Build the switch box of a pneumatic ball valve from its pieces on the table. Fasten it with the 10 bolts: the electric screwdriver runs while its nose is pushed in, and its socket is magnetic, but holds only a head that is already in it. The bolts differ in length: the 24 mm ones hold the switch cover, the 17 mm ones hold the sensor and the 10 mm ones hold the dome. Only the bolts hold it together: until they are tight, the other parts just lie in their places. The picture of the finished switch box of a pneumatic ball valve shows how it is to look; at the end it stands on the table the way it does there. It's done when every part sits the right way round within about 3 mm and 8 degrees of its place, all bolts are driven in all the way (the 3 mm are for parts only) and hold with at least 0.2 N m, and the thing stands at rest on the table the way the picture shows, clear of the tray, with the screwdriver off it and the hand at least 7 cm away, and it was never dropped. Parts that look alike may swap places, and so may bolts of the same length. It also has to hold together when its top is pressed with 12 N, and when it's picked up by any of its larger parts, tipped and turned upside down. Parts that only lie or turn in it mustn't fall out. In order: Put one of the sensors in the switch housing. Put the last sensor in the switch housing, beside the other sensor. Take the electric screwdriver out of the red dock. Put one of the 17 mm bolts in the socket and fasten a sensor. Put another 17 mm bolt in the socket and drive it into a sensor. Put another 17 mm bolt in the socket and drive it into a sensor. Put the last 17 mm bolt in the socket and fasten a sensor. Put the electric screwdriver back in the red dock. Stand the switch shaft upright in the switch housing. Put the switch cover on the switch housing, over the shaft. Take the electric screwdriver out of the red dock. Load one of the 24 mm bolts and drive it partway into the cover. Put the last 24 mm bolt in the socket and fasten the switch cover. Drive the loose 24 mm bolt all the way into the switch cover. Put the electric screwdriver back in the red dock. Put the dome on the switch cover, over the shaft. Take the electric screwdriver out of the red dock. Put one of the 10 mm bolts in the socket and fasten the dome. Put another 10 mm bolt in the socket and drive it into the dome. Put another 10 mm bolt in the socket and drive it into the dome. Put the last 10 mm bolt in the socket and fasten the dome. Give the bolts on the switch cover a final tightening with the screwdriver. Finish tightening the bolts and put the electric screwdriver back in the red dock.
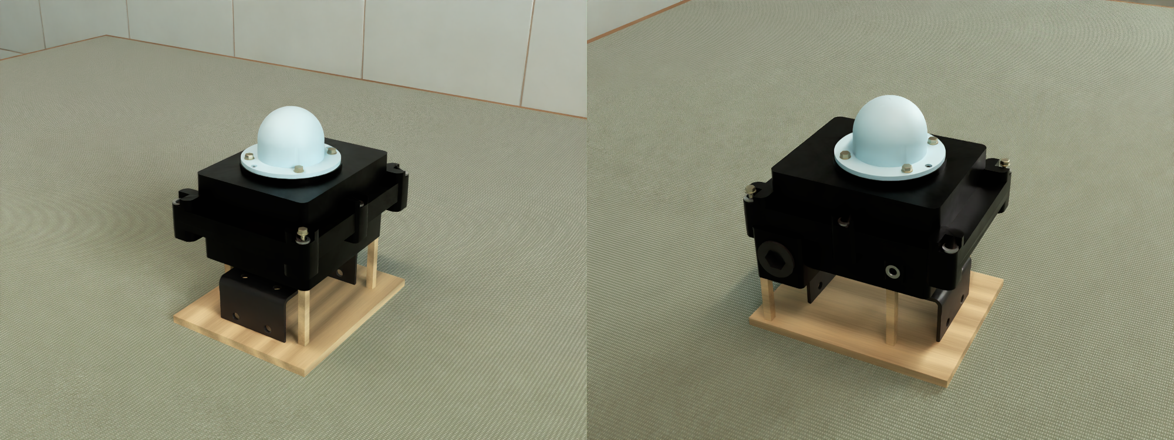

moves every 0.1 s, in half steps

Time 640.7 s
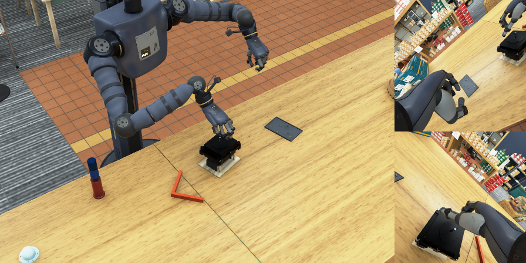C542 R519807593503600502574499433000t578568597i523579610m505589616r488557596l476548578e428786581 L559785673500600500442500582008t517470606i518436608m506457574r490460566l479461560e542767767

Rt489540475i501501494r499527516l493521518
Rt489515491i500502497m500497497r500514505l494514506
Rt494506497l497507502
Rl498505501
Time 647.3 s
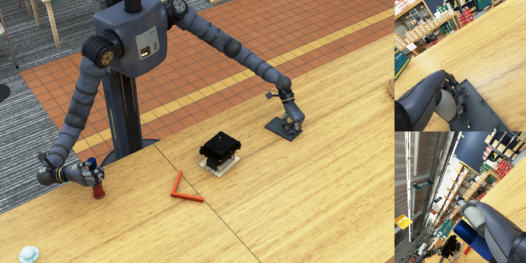C542 R405804550585483550548482414000t564595580i523580605m505584611r487578605l468569591e365819625 L600849638491598483442509581002t518465606i519441608m506457574r490460566l479461560e538792725

R504496531
R505496533500498500500
R499498527
R493502519
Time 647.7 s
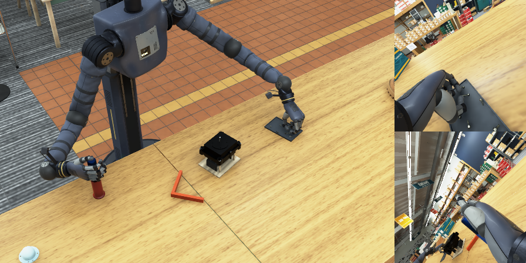C542 R406804557584483551548482414000t564595580i523580605m505584611r487578605l468569591e365821631 L600849639491598483442509581002t518465606i519441608m506457574r490460566l479461560e538792725

R489502514
R487502510
R490502507
hold
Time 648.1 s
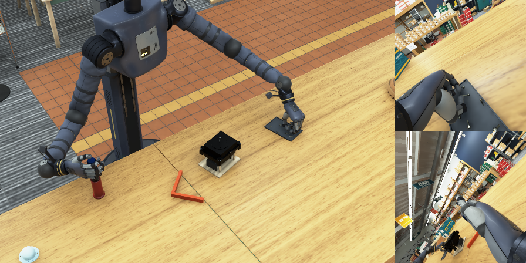C542 R404804559584483551548482414000t564595580i523580605m505584611r487578605l468569591e364821633 L600849639491598483442509581002t518465606i519441608m506457574r490460566l479461560e538792725

hold
Ri500487493m500486492r500487492l502489493
hold
Ri499488492m500486492r500487492l500501501
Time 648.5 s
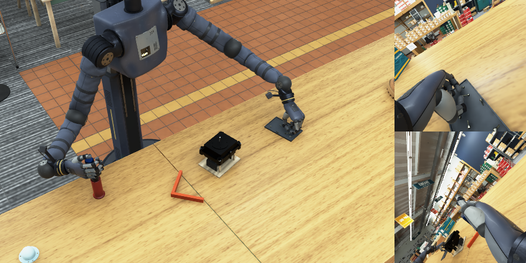C542 R404804559584483551548482414000t564595580i523570599m505573605r487567599l469562587e364821633 L600849639491598483442509581002t518465606i519441608m506457574r490460567l479461560e538792725

Ri499490491m500488490r501489490
Ri500491491m500490490r501491490
Ri500499500m500491489r500492489
Rm500493489r500499499
